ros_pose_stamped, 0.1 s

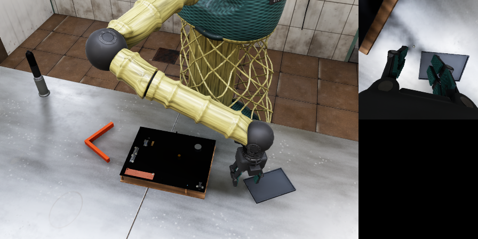R 612 -438 816, -10 6 -99, 40 92 1, 59. Base. Camera 1038 -958 1762, -58 36 -73, 53 85 0
pose: {position: {x: 0.6121, y: -0.4377, z: 0.8159}, orientation: {x: -0.205, y: -0.977, z: -0.019, w: 0.054}}
gripper: {position: 0.0589}
base: {forward: 0.0000, left: 0.0000, turn_left: 0.000}

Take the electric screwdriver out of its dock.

pose: {position: {x: 0.6282, y: -0.4166, z: 0.8283}, orientation: {x: -0.205, y: -0.972, z: -0.027, w: 0.108}}
gripper: {position: 0.0909}
base: {forward: -0.0001, left: 0.0000, turn_left: 0.000}
